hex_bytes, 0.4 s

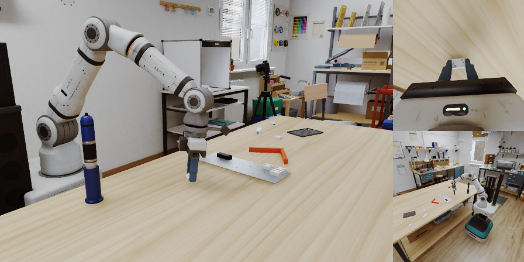R -15 355 843, -10 100 -1, 18 1 -98, 31. Base. Camera 1147, 0 25 97, 100 0 0

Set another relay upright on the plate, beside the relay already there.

84E7FC81C7F92C3805C7D800800800
